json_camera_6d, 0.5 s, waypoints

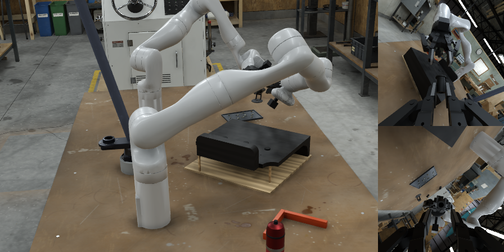R 281 -141 1917, -41 6 91, -81 -48 -34, 38. L 247 -146 2009, -4 45 -89, -72 -63 -29, 16. Camera 814, -4 -92 -38
{"right": {"position": [0.281, -0.141, 1.917], "rotation": [-0.418, 0.874, -0.248, -0.808, -0.482, -0.337], "gripper": 0.038}, "left": {"position": [0.247, -0.146, 2.009], "rotation": [0.695, -0.628, -0.349, -0.718, -0.633, -0.291], "gripper": 0.016}}

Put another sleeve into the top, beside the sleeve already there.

{"right": {"position": [0.265, -0.140, 1.953], "rotation": [-0.423, 0.871, -0.252, -0.805, -0.488, -0.336], "gripper": 0.038}, "left": {"position": [0.247, -0.146, 2.009], "rotation": [0.696, -0.628, -0.349, -0.717, -0.632, -0.292], "gripper": 0.000}}
